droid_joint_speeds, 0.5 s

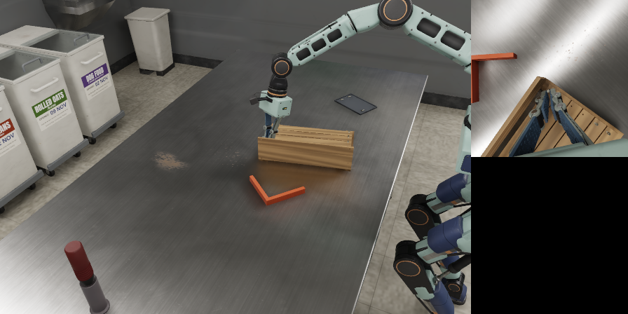R joints 5 61 31 67 -20 50 -40, 673 181 51, 9 21 -97, 88 -47 -2, 6. Torso joints 305. Base. Camera 192 1237 859, 41 -70 -59, -88 -46 -6

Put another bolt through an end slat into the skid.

[0.01, -0.02, -0.01, 0.09, -0.02, -0.11, 0.02, 1.00, 0.000, 0.000, 0.000, 0.000]
